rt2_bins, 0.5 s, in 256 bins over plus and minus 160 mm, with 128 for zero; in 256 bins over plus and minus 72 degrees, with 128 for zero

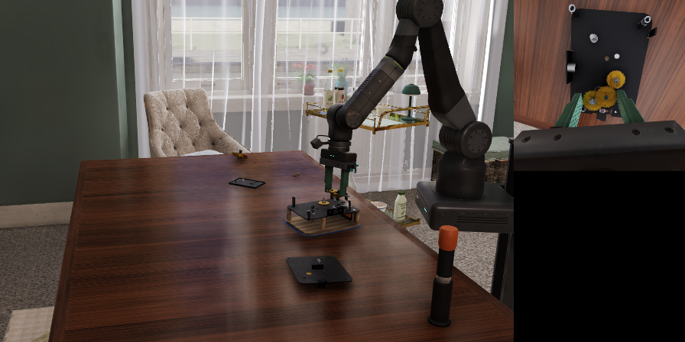R 460 119 865, 4 12 -99, 64 -76 -6, 53. Base. Camera 584 1818 1403, 6 -96 -27, -100 -7 1

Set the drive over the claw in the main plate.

0 129 126 114 128 128 127 155 128 128 128
